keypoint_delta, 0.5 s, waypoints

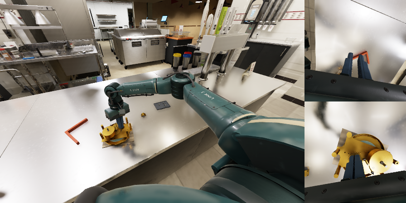R -173 448 360, 2 98 -17, -68 -12 -72, 1. L -495 259 121, -16 94 31, -44 -35 83, 14. Base. Head -28 38. Camera 525, 0 61 79, 100 0 0

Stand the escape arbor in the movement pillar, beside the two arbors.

R501498500497499497502500504 L500500500501500500500500500 B500500500 E500500
